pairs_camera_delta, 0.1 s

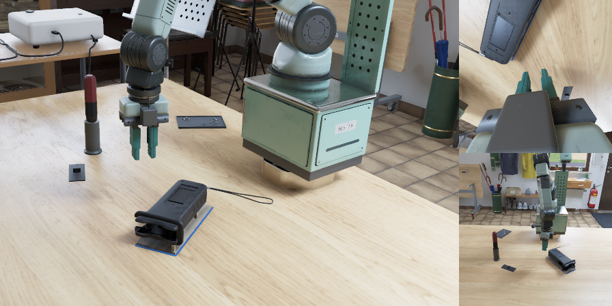R -187 -2 1245, -7 91 41, -91 11 -39, 25. Camera 1405, 6 -91 -40

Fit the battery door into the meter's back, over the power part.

position x=-33 y=-12 z=+17 rotation rx=-0.9 ry=+14.9 rz=+6.6
